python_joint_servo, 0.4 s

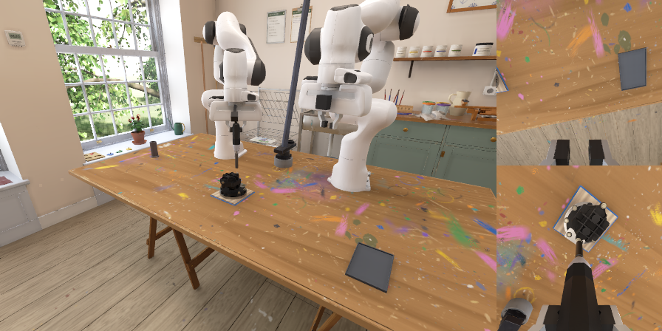R joints 28 -9 17 137 3 51 9, 395 -25 1036, 0 0 -100, 55 -83 0, 30. L joints 8 -29 -5 145 -3 64 -10, 451 345 1111, 0 0 -100, 25 97 0, 16. Camera 1137 532 1252, -77 -52 -37, -56 83 0
right.servo_j([0.484, -0.155, 0.296, 2.395, 0.059, 0.897, 0.154])
right.gripper.move(0.030)
left.servo_j([0.139, -0.502, -0.091, 2.523, -0.046, 1.118, -0.171])
left.gripper.move(0.016)

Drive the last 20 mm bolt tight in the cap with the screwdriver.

right.servo_j([0.486, -0.142, 0.301, 2.412, 0.059, 0.873, 0.160])
right.gripper.move(0.000)
